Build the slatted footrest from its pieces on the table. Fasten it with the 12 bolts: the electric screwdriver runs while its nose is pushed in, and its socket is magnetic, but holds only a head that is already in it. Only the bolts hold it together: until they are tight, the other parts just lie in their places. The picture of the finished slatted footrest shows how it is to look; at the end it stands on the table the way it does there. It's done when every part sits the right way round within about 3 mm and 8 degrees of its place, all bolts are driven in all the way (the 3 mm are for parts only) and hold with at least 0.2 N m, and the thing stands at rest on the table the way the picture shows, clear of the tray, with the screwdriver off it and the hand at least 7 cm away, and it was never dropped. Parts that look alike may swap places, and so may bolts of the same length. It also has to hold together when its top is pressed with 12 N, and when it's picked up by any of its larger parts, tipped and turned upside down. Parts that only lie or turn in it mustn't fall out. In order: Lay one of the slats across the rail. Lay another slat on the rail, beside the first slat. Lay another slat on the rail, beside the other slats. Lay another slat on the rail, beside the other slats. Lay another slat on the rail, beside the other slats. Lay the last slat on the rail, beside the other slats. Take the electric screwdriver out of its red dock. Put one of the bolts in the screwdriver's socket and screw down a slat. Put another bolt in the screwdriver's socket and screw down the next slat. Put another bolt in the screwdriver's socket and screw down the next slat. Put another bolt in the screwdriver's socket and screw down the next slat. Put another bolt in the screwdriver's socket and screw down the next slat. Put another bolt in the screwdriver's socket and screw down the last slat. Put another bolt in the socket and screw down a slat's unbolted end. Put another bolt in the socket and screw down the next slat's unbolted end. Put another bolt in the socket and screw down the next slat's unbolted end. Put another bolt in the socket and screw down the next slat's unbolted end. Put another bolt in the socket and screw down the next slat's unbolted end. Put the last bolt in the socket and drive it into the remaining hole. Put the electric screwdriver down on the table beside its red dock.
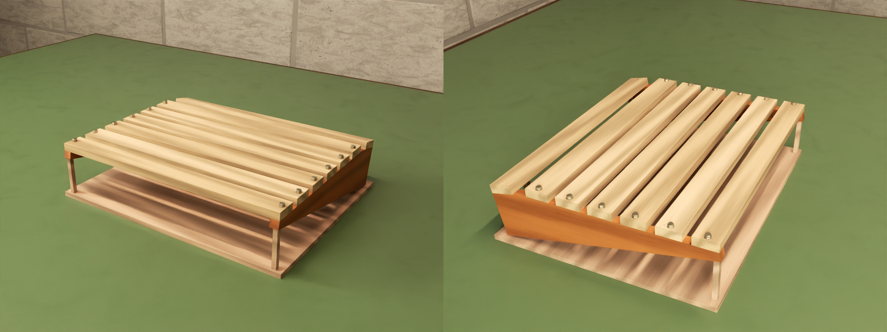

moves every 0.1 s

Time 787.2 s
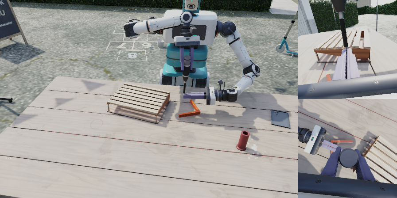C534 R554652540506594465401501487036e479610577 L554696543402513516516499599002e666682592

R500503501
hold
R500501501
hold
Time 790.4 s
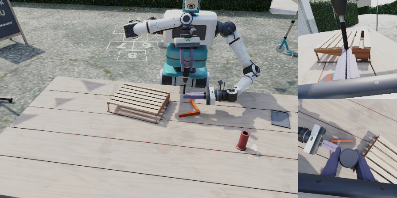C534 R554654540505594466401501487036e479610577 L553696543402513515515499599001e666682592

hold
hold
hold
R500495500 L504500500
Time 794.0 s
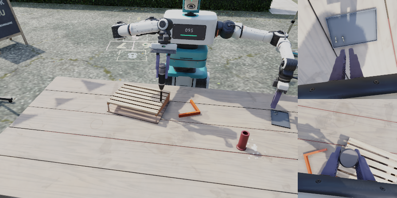C534 R520657525496594465401500513036e461615587 L684708532494600499467497406010e701633606

L508515500e498502495
L502510500500499499500
hold
hold
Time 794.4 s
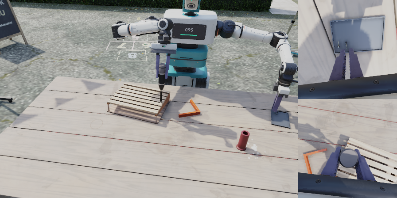C534 R520657525496594465401500513036e461615587 L686713532497600500472499404010e700634605

L500500500500500500500
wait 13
R500499501
R501501502
R501503503
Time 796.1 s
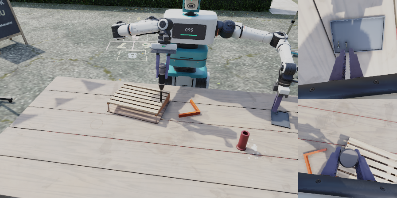C534 R520657525496594465401500513036e461615587 L686713532497600500472499404010e700634605

R502504503
R502503502
R501502501
R500501500
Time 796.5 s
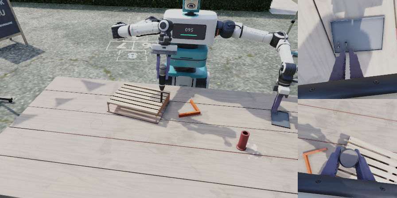C534 R520659526496594465401500513036e461616587 L686713532497600500472499404010e700634605

R500501501
R501500502
R499499501
R498499500
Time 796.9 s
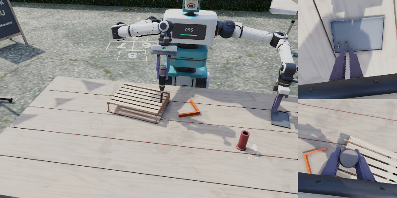C534 R520660527496594465401500513036e460616587 L686713532497600500472499404010e700634605

R501499500500500499500
hold
R500499501
R498499501
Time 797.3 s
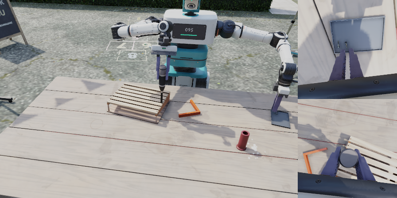C534 R520660527496594465401501513036e460616587 L686713532497600500472499404010e700634605

R500499499
R502499498
R502499501
R500499504
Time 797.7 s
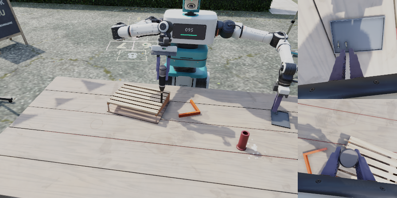C534 R521660526496594465401501513036e460616587 L686713532497600500472499404010e700634605

R499499502
R500500499
R500502499
R500503500
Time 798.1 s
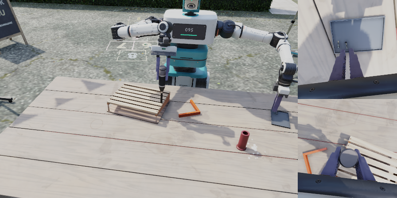C534 R520661526496594465401501513036e460617587 L686713532497600500472499404010e700634605

R500503500
R500503500
R501505500
R501506500
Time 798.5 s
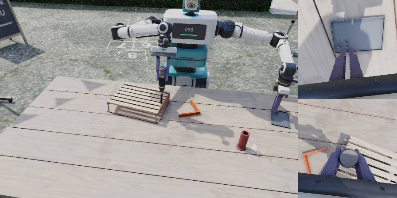C534 R520662526496594465401501513036e460617587 L686713532497600500472499404010e700634605

hold
R500498500
hold
hold
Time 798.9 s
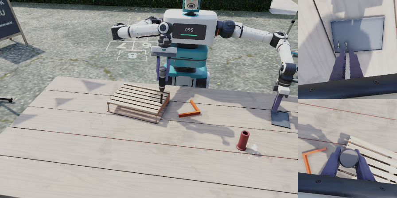C534 R520662526496594465401501513036e460617587 L686713532497600500472499404010e700634605

hold
R500500500
hold
hold
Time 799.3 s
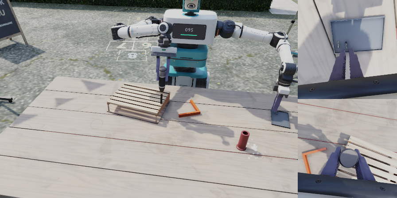C534 R520662526496594465401501513036e460617587 L686713532497600500472499404010e700634605

hold
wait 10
R500501500
R500502498
R501504498
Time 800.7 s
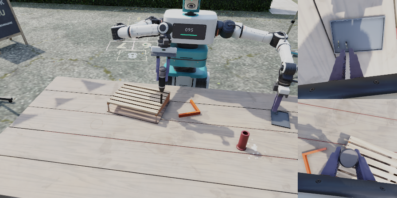C534 R520662526496594465401501513036e460617587 L686713532497600500472499404010e700634605

R502505499
R503504502
R501504503
R498504502
